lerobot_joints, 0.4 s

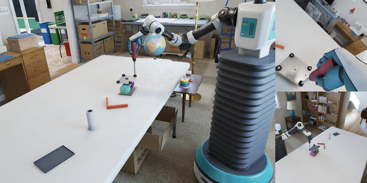R joints 27 49 98 23 -91 45, 502 -546 279, 8 -1 -100, 70 -71 6, 22, tips 14 30 124, 24 65 125, 6 68 125, -10 43 56, -22 42 50. Torso joints 357. Base. Camera 1350 684 682, -52 -74 -43, -81 59 -4
{"j1.pos": 27.2, "j2.pos": 48.9, "j3.pos": 98.2, "j4.pos": 22.7, "j5.pos": -91.0, "j6.pos": 44.5, "grip.pos": 23, "thumb_x.pos": 14.4, "thumb_y.pos": 29.7, "thumb_z.pos": 123.8, "index_x.pos": 23.7, "index_y.pos": 64.8, "index_z.pos": 124.6, "middle_x.pos": 5.6, "middle_y.pos": 68.5, "middle_z.pos": 124.9, "ring_x.pos": -10.1, "ring_y.pos": 43.1, "ring_z.pos": 55.9, "little_x.pos": -21.7, "little_y.pos": 42.0, "little_z.pos": 50.5, "t1.pos": 356.6, "forward.pos": 0.0, "left.pos": 0.0, "turn_left.pos": 0.0}

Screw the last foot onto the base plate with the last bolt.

{"j1.pos": 27.1, "j2.pos": 48.6, "j3.pos": 98.1, "j4.pos": 22.3, "j5.pos": -90.8, "j6.pos": 44.5, "grip.pos": 7, "thumb_x.pos": 16.2, "thumb_y.pos": 47.7, "thumb_z.pos": 117.8, "index_x.pos": 22.1, "index_y.pos": 57.3, "index_z.pos": 122.8, "middle_x.pos": 5.5, "middle_y.pos": 57.5, "middle_z.pos": 120.9, "ring_x.pos": -10.3, "ring_y.pos": 43.3, "ring_z.pos": 55.8, "little_x.pos": -21.0, "little_y.pos": 41.2, "little_z.pos": 51.1, "t1.pos": 356.7, "forward.pos": 0.1, "left.pos": 0.0, "turn_left.pos": 0.0}
